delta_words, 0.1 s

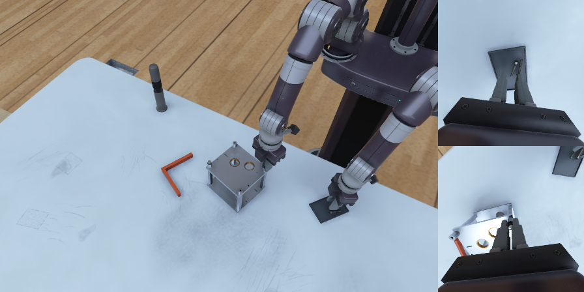R 150 945 596, 2 100 0, 65 -2 -76, 11. L 382 1059 516, -10 99 0, 5 0 -100, 20. Base. Camera 1863, 0 81 58, 100 0 0

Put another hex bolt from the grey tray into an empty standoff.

R right 1 down 1 away 1 ccw 26 close 11 L right 0 B500500500
